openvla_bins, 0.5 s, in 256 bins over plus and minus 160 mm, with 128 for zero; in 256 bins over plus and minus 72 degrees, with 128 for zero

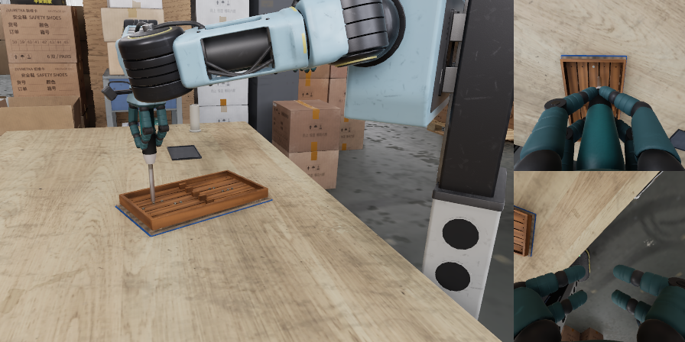R 141 -289 1269, -1 95 32, 50 -27 82, 30, tips 19 -23 109, 19 23 109, -19 23 109, -19 -23 109. L -236 -65 934, -1 95 32, -62 -26 74, 1, tips 20 7 129, 19 -10 131, -19 -5 129, -19 7 131. Base. Camera 411, 2 -95 -32

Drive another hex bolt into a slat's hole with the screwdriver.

128 128 128 128 128 128 69 128 128 128 128 128 128 128 128 128 128 128 128 127 131 129 128 128 128 0 128 128 128 128 128 128 128 128 128 128 128 128 128 128 128
